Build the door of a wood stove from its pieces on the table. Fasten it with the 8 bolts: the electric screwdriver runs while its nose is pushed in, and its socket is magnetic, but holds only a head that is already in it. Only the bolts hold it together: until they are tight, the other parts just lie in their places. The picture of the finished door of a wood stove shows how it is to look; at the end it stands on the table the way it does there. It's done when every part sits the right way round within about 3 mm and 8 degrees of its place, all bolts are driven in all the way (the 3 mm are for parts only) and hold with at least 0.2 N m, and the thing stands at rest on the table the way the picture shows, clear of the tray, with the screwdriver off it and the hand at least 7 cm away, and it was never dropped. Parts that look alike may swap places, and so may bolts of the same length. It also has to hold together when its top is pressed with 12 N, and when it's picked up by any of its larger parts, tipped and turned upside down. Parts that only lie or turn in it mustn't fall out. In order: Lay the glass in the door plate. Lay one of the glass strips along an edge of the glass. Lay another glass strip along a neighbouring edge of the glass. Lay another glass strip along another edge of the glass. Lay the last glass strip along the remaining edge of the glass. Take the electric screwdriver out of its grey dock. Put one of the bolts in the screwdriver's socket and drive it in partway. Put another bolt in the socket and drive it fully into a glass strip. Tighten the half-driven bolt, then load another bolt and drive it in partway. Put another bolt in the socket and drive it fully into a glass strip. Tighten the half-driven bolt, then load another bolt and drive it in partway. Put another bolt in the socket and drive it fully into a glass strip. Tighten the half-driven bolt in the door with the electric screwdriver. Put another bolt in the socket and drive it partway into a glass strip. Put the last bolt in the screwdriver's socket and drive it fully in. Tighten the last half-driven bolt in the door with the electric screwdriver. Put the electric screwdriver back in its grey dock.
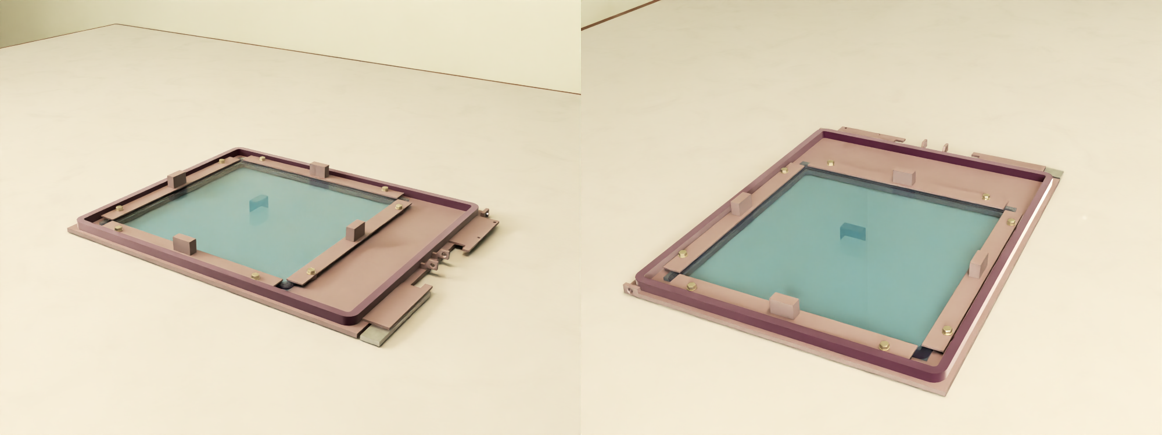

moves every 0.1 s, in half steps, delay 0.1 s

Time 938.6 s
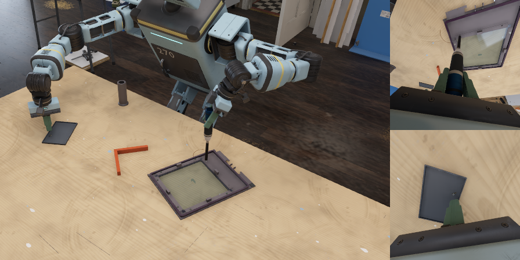C536 R362741569500600500409500459000e376673644 L518701530457590497507500400030e609661568

L502502499
L502502499
L501502502
hold
L501502502
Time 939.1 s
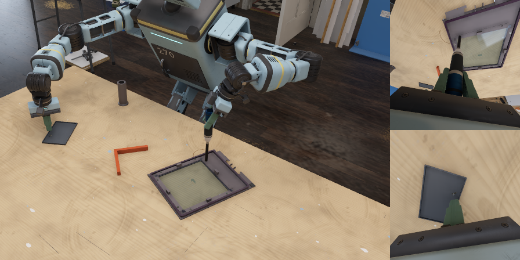C536 R362741569500600500409500459000e376673644 L518701530456590497507500400030e609660569

L500502500
L500498500
hold
hold
L500498500
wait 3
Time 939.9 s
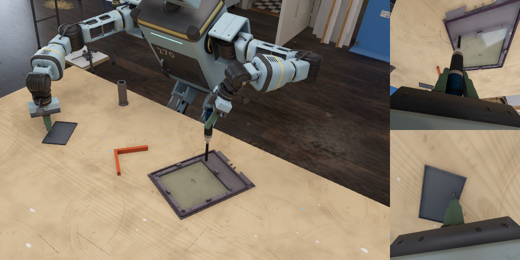C536 R362741569500600500409500459000e376673644 L518701530457590497507500400030e609661569

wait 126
R500504500 L500502500
R500508500 L500506500
R500512500 L500510500
R500514500 L500512500
R499512498 L500512500
R499510498 L500512500
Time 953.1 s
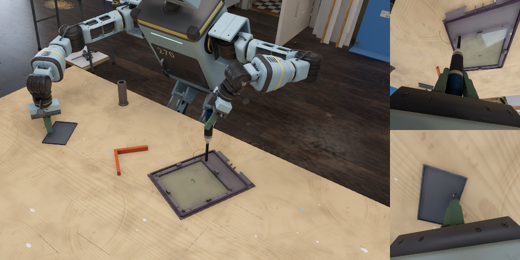C536 R362743569500600500409500459000e377674644 L518702530457590497507500400030e609660569

R500508500
L500510500
R501502497
R503500495
R504500492 L500510500
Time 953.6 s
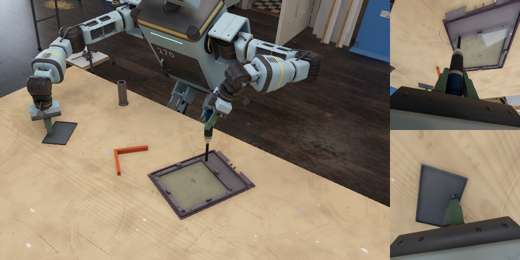C536 R362745569500600500409500459000e377675644 L518703530457590497507500400030e609660569

R503500491
R505502488
R505502488 L500510500
R505500488
R503498491 L500512500
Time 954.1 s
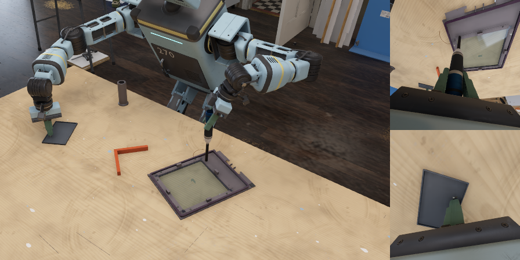C536 R363745567500600500409500458000e379675641 L518703530456590497507500400030e609660569

R503496495
R498492501 L500512500502502499500
R497484505 L500508500
R496474508 L500504500
R497472509 L498498501
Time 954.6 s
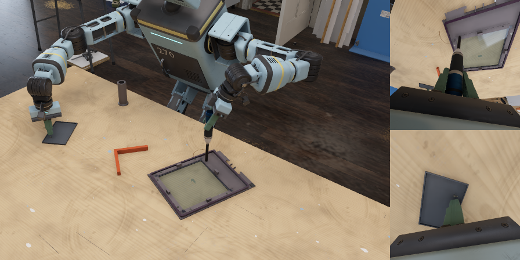C536 R363743566500600500409500459000e379674641 L518703530456590497506500400030e609660569

R497476509 L498492501
R497484505 L498486501
L500480500
L498478501
L496482501
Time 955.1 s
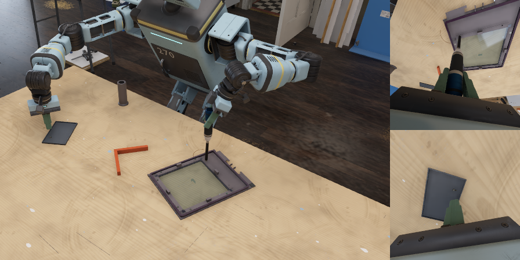C536 R363738568500600500409500459000e377672643 L518700530457590498506500400030e609661568

L496486499
L496490499
L496494501
L498498501
hold
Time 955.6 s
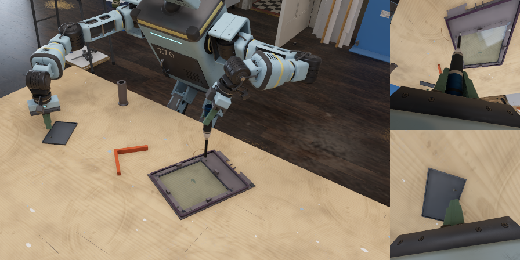C536 R363738568500600500409500459000e377672643 L517697530457590498506501400030e608661567

hold
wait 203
R498488501
R499464503
R500454500505484503514
R501464496511458507510
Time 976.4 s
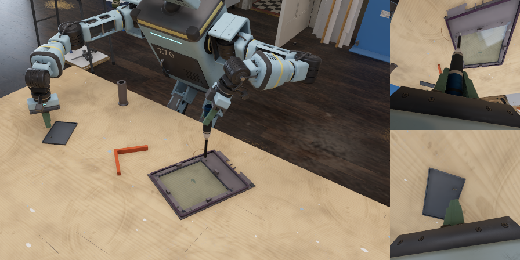C536 R363734568500600500409500459000e376670644 L517697530457590498506500400030e608661567

R499486492516438512500e528482464
R496502489517426515500
R496512487516422518500
R494516487513424521500
R494518487510428520500
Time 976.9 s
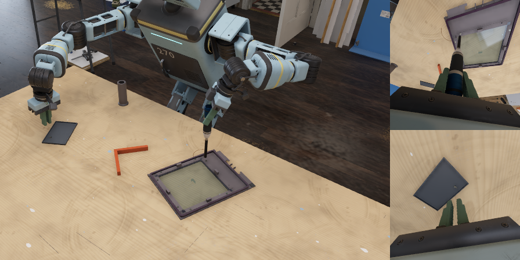C536 R362731566485599509445499416010e382667637 L517697530457590498506500400030e608661567

R496518489506436519500e497496503
R499524490503452516500
R498532492501468510500
R501538496502482506500
R499526496499492503500
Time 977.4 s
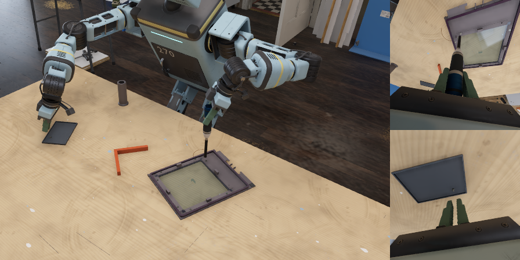C536 R361736563467595502492500400010e382668637 L517697530457590498506500400030e608660567

R500516500
R499508503
R500502500
L500498500
hold
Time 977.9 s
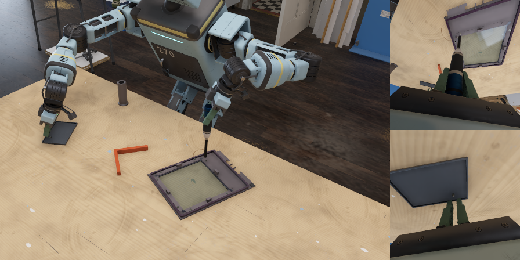C536 R361742563466594500497499400010e382670637 L517697530457590498506500400030e608660567

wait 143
R500502500
R501506502500504500500
R501508502500508500500
R501510502500510500500
R501510502500512500500
